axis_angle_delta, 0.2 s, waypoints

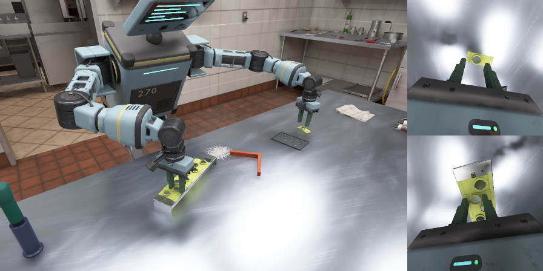R 599 -195 57, 0 0 -100, -91 -40 0, 32. L 546 595 40, 0 0 -100, 97 -23 0, 42. Base. Camera 1144 -490 601, -70 52 -49, 60 80 0

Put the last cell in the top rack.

right position: 0.1 -0.1 0.0; rotation: -0.82 0.45 -0.35 0.3; gripper: 2.6
left position: 0.1 0.2 -0.6; rotation: -0.72 -0.62 -0.32 0.4; gripper: 3.6
base: 0.0 0.1 0.0
